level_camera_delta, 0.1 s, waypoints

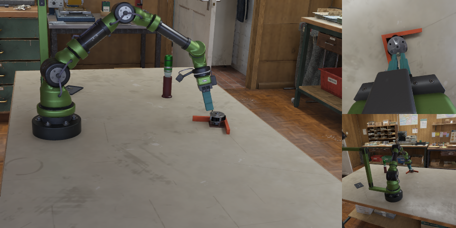R 173 561 1650, 27 95 -16, 1 -17 -99, 11. Camera 633, 2 34 94, 100 -5 0

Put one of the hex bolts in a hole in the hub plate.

R500502501494500500489
